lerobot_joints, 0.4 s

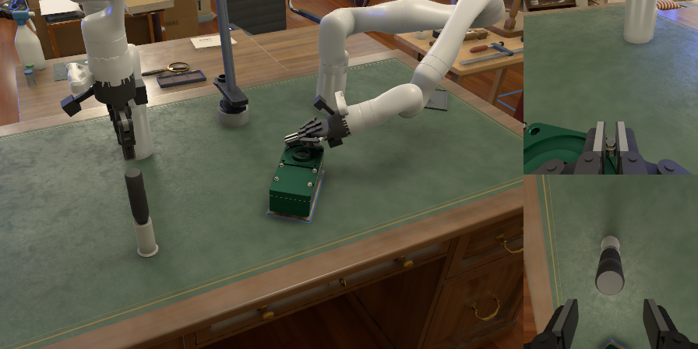R joints -15 16 -7 89 2 75 97, 475 -401 301, 0 0 -100, -100 0 0, 54. L joints -32 72 -54 114 -19 38 126, 336 50 109, -39 -84 -38, -91 42 0, 8. Camera 1319 -482 829, -73 32 -60, 40 91 0
{"right_j1.pos": -15.0, "right_j2.pos": 16.3, "right_j3.pos": -7.2, "right_j4.pos": 88.5, "right_j5.pos": 2.4, "right_j6.pos": 75.2, "right_j7.pos": 97.4, "right_grip.pos": 63, "left_j1.pos": -31.7, "left_j2.pos": 71.6, "left_j3.pos": -53.8, "left_j4.pos": 114.5, "left_j5.pos": -19.4, "left_j6.pos": 37.7, "left_j7.pos": 126.5, "left_grip.pos": 9}

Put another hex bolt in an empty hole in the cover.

{"right_j1.pos": -15.0, "right_j2.pos": 16.3, "right_j3.pos": -7.2, "right_j4.pos": 88.5, "right_j5.pos": 2.4, "right_j6.pos": 75.3, "right_j7.pos": 97.4, "right_grip.pos": 63, "left_j1.pos": -31.8, "left_j2.pos": 71.8, "left_j3.pos": -53.7, "left_j4.pos": 114.6, "left_j5.pos": -19.2, "left_j6.pos": 37.5, "left_j7.pos": 126.6, "left_grip.pos": 27}
